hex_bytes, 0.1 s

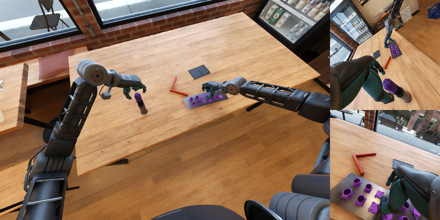R 272 662 416, -23 96 -13, -30 5 95, 20, tips 17 23 107, 17 71 108, 7 44 74, -10 40 66. L -141 484 305, 0 100 0, -87 0 -49, 41, tips 15 -8 125, 15 -85 125, 6 -44 74, -10 -40 66. Base. Head -15 66. Camera 703, 0 91 41, 100 0 0

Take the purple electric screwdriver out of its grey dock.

800800800800800800CB880080080080080080080080080080080080080880480F800800800929800800800800800800800800800800800800800800800800800
